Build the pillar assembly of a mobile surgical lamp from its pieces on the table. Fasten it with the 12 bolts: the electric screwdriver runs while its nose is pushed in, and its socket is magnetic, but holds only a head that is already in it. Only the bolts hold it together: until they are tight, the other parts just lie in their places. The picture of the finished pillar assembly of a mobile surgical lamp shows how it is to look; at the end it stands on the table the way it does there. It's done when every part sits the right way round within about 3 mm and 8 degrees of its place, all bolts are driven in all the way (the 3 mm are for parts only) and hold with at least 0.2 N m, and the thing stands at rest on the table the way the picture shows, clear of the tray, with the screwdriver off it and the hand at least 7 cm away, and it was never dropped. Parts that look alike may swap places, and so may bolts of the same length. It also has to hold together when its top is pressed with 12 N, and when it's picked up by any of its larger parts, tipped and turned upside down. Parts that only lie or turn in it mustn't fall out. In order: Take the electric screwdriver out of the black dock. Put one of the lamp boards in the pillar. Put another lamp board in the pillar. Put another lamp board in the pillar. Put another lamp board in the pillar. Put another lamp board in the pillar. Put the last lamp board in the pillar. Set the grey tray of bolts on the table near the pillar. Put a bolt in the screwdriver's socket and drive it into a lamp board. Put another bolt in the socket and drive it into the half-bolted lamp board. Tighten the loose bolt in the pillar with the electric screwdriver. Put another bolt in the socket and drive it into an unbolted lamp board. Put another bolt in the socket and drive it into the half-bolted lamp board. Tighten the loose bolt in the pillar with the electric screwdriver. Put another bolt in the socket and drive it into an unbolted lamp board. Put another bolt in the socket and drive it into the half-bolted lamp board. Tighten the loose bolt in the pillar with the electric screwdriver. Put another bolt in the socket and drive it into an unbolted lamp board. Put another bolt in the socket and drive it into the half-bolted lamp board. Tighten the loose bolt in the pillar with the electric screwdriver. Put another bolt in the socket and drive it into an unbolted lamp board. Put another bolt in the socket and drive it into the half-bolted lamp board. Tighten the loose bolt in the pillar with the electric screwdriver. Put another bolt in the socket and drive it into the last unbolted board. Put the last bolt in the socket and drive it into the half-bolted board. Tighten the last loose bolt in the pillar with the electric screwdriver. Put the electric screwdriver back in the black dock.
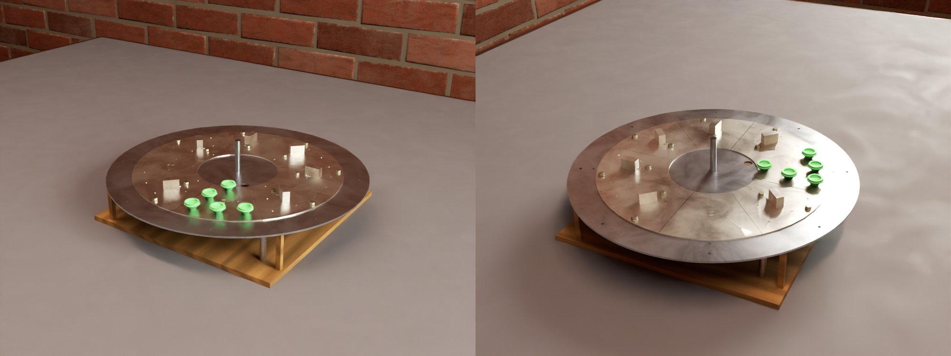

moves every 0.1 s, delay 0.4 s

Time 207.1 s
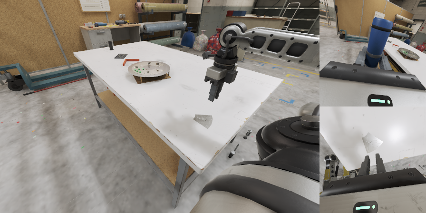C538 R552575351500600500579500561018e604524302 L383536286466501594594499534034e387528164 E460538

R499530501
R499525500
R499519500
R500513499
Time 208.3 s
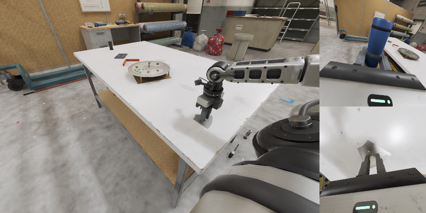C538 R550601352500600500579500561018e602526306 L383536286466501594594499534034e387528164 E460538

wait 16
R500497500
R500493500500499500500
R500485500500498500500
R500478499500497500500
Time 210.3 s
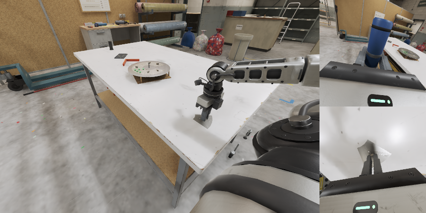C538 R550601352500600500579500561007e602526306 L383536286466501594594499534034e387528164 E460538

R500468500500495500500
R502462501500493500500
R505463505500492500500e502502496
R510468509500492500500
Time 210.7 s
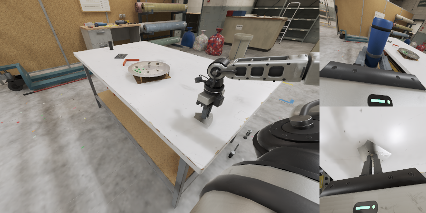C538 R550595351500600500577500563007e603525305 L383536286466501594594499534034e387528164 E460538

R517476516499491500500
R522482523500491500500
R526489528500491500500
R530493531500492500500
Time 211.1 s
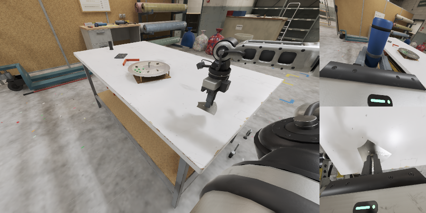C538 R552578353500600500570500572007e604524303 L383534286466501594594499534034e387527164 E460538

R531494532500492500500
R532493533501491499500
R532494533501491499500
R532495532501491499500
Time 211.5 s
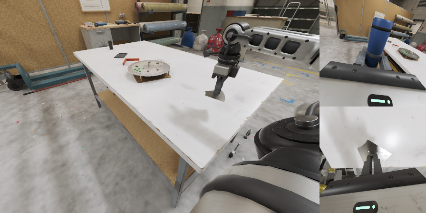C538 R563573365500600499560501580007e603525305 L383534286466501594594499534034e387527164 E460538

R529495529500492499500e486512518
R524496525500493499500
R517497518501495499500
R511499512501497499500
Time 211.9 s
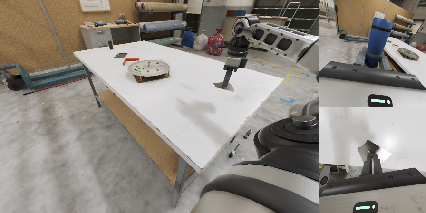C538 R576570378500600500549500587007e599529311 L383534286466501594594499534034e387527164 E460538

R505499506
R501500502500500500500
hold
hold
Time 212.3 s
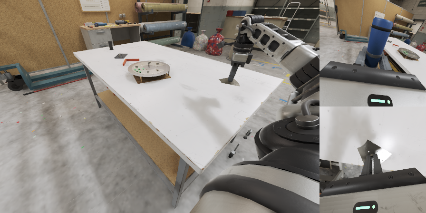C538 R584570386500600500542500591007e593535317 L383535286466501594594499534034e387528164 E460538

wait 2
B501500500
B506500500
B514500501
R499500501 L499500500 B524500501
B533500501
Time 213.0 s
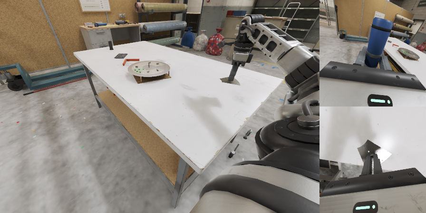C538 R584569387500600500542500591007e593535318 L383535286466501594594499534034e387528164 E460538

R499500501 B541500502
R499501501 L499500500 B548500502
R498501501 B555500502
B560500502
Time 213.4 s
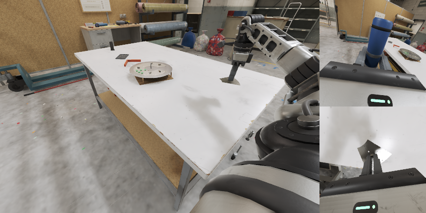C538 R584569387500600500542500591007e592535318 L383535286466500594594499534034e387528164 E460538

R499500501500499500500 L500500500 B565500503
L500499499 B568500503
R499500500 B570501503
R499500500 B571501503
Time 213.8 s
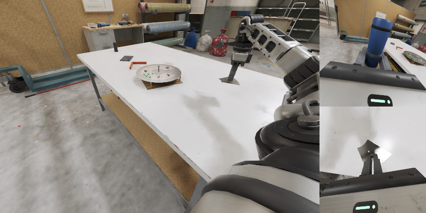C538 R584570387500600500542500591007e592535319 L382535286466501594594499534034e387528163 E460538

B571500503
B569500503
B566500503
B562500503
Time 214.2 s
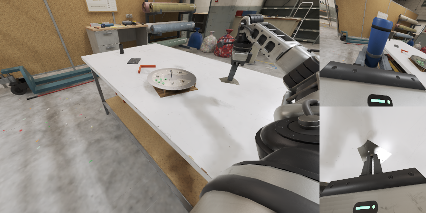C538 R584569387500600500541500591007e592535319 L382535285466501594594499534034e387528163 E460538

R501500500 B557500502
B552500502
R501500499 L501499500 B545500502
R501499499 B537500502
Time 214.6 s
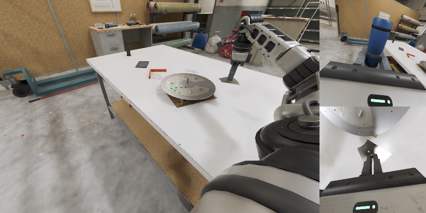C538 R584569387500600500541500591007e592536319 L382535285466501594594499534034e388528163 E460538

L501499500 B528500501
R502499499 B519500501
R502500499 L501499500 B510500500
R502500498500501500500
